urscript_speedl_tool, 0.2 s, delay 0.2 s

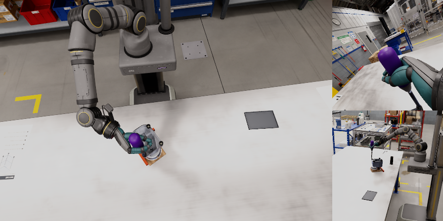R -82 584 187, 95 26 16, 15 6 -99, 0, tips 13 38 103, 18 50 104, 4 43 103. Base. Camera 870, -4 89 46, 100 4 0

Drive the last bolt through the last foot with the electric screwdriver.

speedl(in_tool([0.000, 0.000, 0.000, 0.00, 0.00, 0.00]), a=5)
rq_move(255)
set_thumb([0.000, 0.000, 0.000])
set_index([0.000, 0.000, 0.000])
set_middle([0.000, 0.000, 0.000])
set_base([0.000, 0.000, 0.00])
